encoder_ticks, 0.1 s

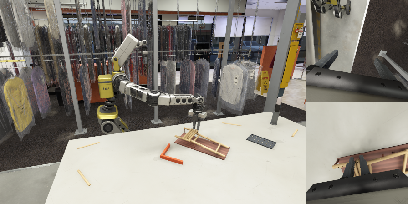R joints 74 58 -74 53 82 -87 -46, 505 -510 69, 1 1 -100, 64 -76 0, 17. L joints -7 128 23 80 127 -108 7, 361 439 416, 0 0 -100, -1 100 0, 110. Torso joints 347. Base. Camera -35 -1431 630, 24 91 -34, 97 -26 -2
2891,2704,1202,2647,2985,1063,1524,17,1971,3504,2313,2959,3488,821,2124,110,347,0,0,2048

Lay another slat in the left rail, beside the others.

2892,2700,1202,2643,2984,1063,1523,26,1971,3504,2313,2959,3489,821,2124,110,347,0,0,2048
